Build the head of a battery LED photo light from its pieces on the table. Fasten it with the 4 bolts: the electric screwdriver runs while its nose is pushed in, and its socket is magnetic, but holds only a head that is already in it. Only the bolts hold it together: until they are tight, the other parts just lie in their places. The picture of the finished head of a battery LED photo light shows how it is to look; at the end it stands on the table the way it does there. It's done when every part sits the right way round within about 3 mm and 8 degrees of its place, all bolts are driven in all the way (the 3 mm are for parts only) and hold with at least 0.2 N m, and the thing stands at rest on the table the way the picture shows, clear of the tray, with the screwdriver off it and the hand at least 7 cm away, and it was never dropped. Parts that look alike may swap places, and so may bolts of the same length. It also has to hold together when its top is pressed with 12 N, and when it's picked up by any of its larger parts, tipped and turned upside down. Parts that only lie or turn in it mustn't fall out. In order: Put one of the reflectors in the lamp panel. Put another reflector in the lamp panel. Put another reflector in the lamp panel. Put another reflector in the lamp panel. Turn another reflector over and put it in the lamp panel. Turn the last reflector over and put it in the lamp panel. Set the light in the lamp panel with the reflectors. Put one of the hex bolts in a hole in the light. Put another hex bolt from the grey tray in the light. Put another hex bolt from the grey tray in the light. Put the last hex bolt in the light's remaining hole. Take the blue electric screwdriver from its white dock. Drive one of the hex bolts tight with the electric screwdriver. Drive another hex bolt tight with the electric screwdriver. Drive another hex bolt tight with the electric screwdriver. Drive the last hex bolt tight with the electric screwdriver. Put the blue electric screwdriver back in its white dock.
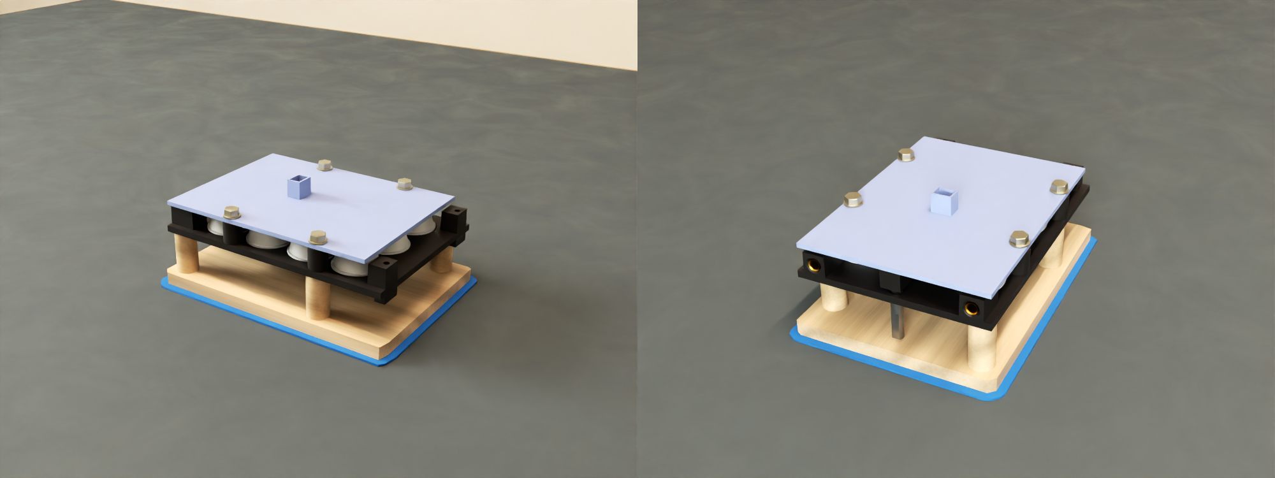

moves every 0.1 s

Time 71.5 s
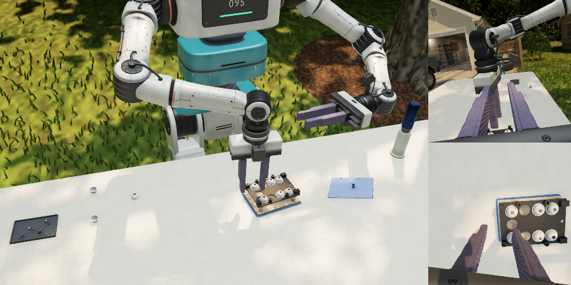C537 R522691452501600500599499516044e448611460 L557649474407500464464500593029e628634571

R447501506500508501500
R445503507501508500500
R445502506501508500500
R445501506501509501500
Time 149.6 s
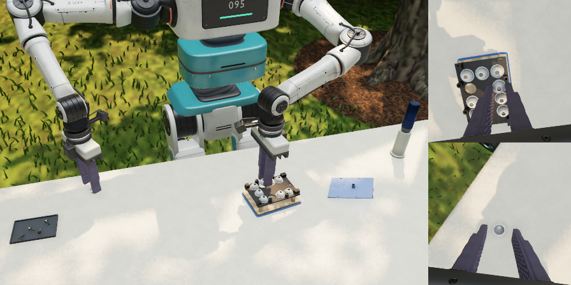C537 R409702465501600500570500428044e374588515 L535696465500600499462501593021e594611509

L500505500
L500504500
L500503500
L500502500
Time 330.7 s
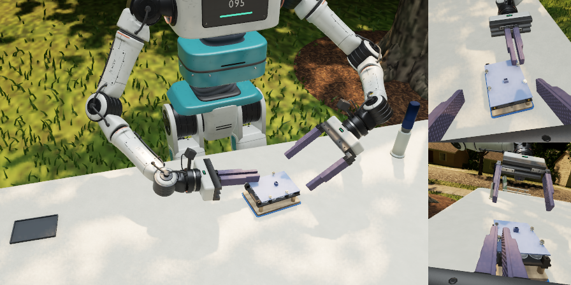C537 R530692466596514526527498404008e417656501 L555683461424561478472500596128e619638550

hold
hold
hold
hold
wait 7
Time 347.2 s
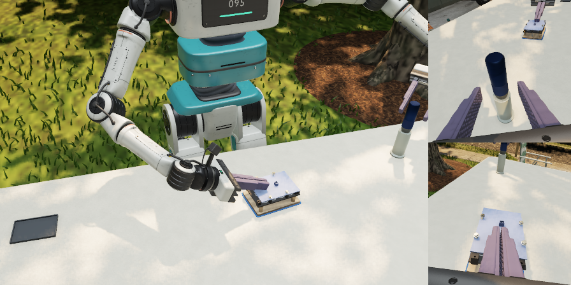C537 R535693458584542534538498407002e424647485 L655672516446551434423500563064e636603598

hold
R497507500
hold
hold
R498507501
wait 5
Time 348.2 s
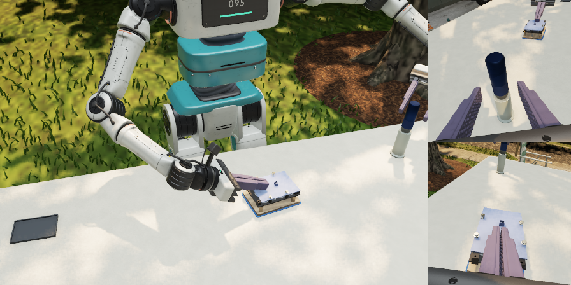C537 R535693458584542534538498407002e424647485 L655672516446551434423500563064e636603598

L498502496
L495505493
L491508489
L489511487
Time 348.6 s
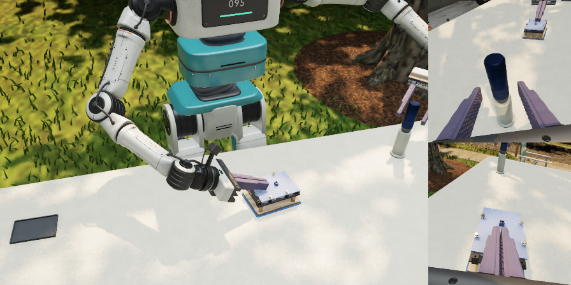C537 R535693458584542534538498407002e424647485 L652675513446551434423500563064e636604597

L489511487
L490510488500499499500
L491509489
L492508490500500500500
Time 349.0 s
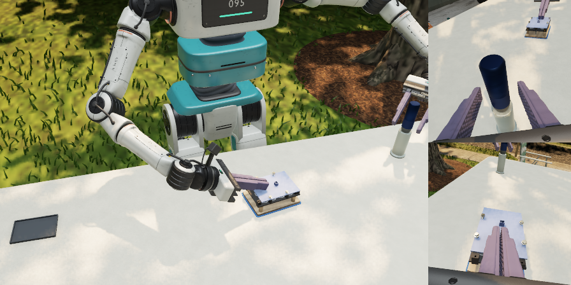C537 R535693458584542534538498407002e424647485 L647679508447552433422501563064e636605596

L494506491
L496504493
hold
L499501499
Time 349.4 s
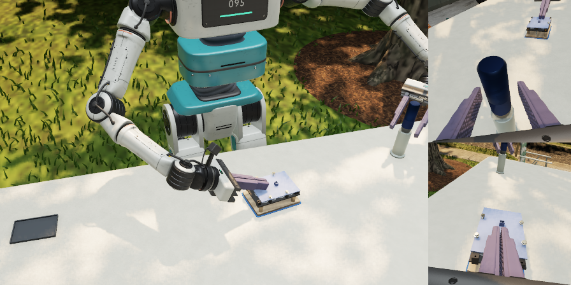C537 R535693458584542534538498407002e424647485 L646680505446552433422501563064e636607595

hold
hold
Le499504502
L500501499500500500460
L500501500500500500460
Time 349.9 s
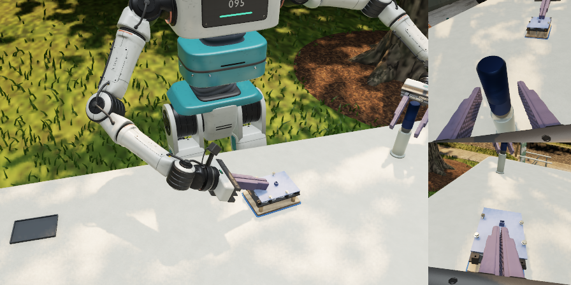C537 R535693458584542534538498407002e423647485 L646680505446552433422501563064e636608596

L501500499500500500460
hold
hold
hold
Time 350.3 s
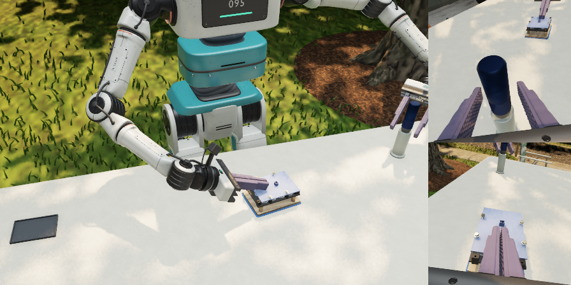C537 R535693458584542534538499407002e423647485 L646681505446552433422500563051e636608596

L500500500500500500460
L500500500500500500490
L500500500500500500490
L500500500500500500490
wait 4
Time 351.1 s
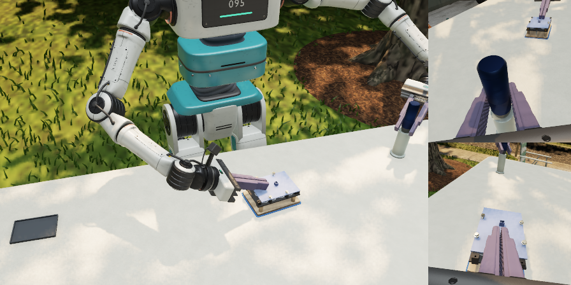C537 R535693458584542534538499407002e423647485 L646680505446551433422501563032e636608596

hold
hold
hold
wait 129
L500499500
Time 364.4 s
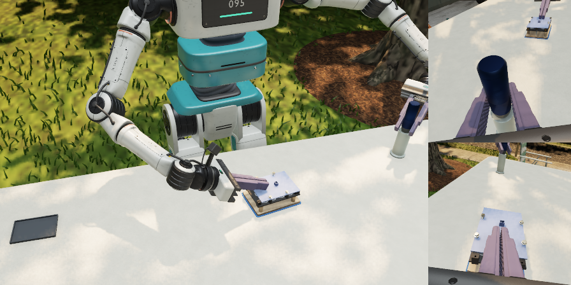C537 R535693458584542534538499407002e423647485 L646680505446551433422501563032e636608596

L500496500
L500490500
L500478499
L500468499
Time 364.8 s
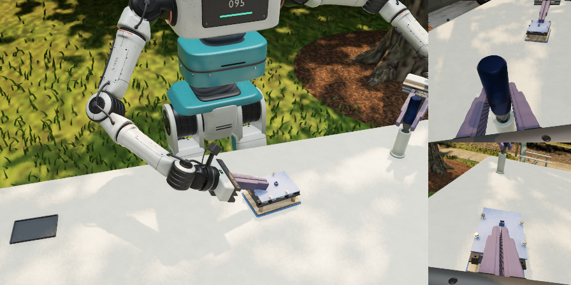C537 R535693458584543534538499407002e423647485 L646674505446552433422501563032e636605597

L501462499
L500459499
L498458498
L495460496501501499500
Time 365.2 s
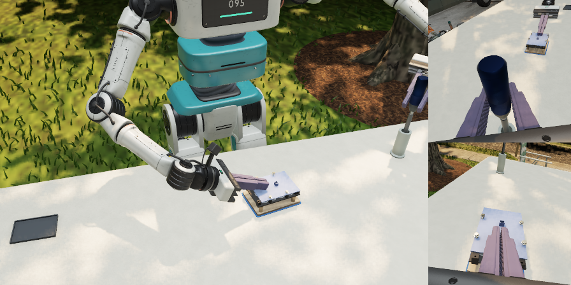C537 R535693458584543534538499407002e423647485 L645657505446552434422501563032e636594601

L487468492503503498500
L478476487504504497500
L469485481505506495500
L462491476507508494500
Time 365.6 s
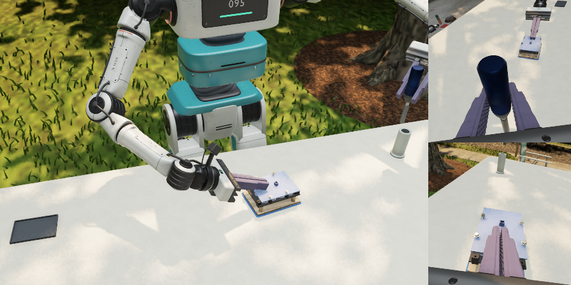C537 R535693458584543534538498407002e423647485 L634648499445561442428500569032e635591603

L458494474508508495500
L457496475507507496500
L456498478506505497500
L454500481505503498500
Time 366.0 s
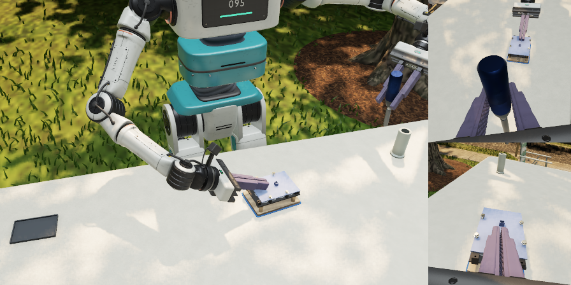C537 R535693458584543534538499407002e423647485 L615646488444570455435497575032e637603594

L452503484504501500500
L451505486503500502500
L450506486503500502500
L450505486503499502500
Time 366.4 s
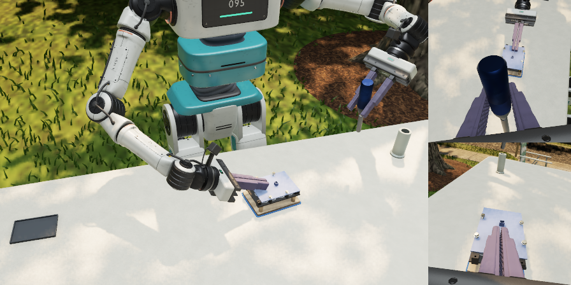C537 R535693458584543534538499407002e423647485 L593649482443571459435492575032e637611585

L451506485503500502500
L453506484501501502500
L454505480499501503500e494517469
L455504476498502503500
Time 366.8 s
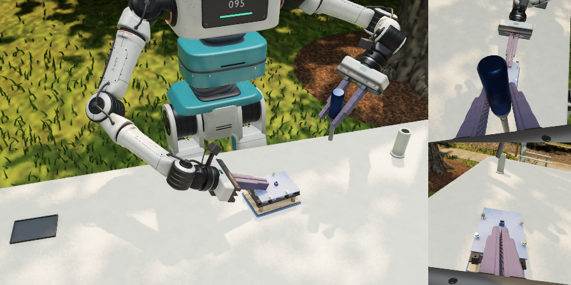C537 R535693458584542534538499407002e423647485 L574651476441570460436489576032e635619573

L457504472496504503500
L458504470494504504500
L458504469493504504500
L459504468493504503500
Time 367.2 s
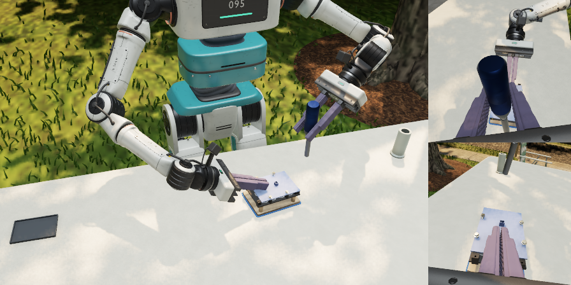C537 R535693458584543534538499407002e423647485 L553653461434563459442492581032e629628557

L459503467493504503500
L460504468492504504500
L463506471493503504500
L468508474494502503500
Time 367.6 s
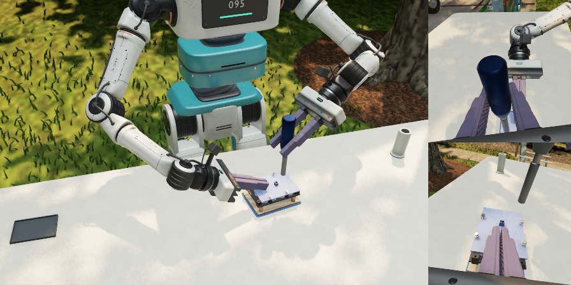C537 R535693458584542534538499407002e423647485 L535656448429555457447497585032e618635543

L476511480495502502500
L485515487497501501500
L493517494
L498516498499500500500
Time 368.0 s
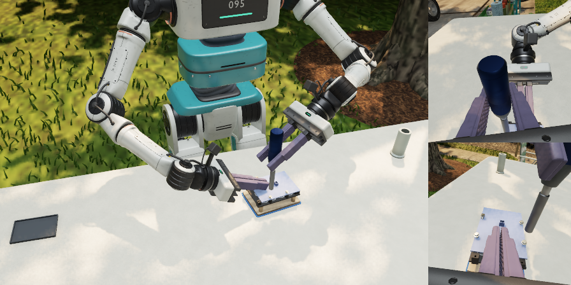C537 R535693458584542534538499407002e423647485 L529662443427553456448500586032e612639539

L501511500
L501506500
L501503499
hold
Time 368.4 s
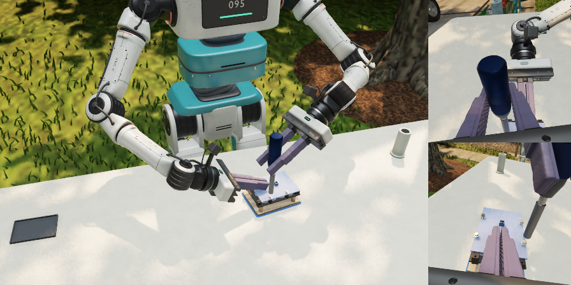C537 R535693458584542534538499407002e423647485 L529664443427552456448501586032e611640540

hold
hold
hold
hold
hold
hold
L501500500
hold
L500500500501500500500
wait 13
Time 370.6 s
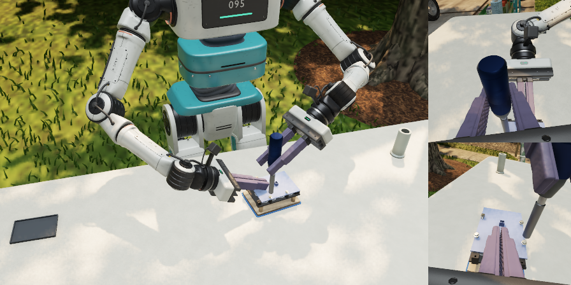C537 R535693458584542534538499407002e423647485 L529665443427553456448500586032e611640539

hold
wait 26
L501501500
L501503500
L501505499
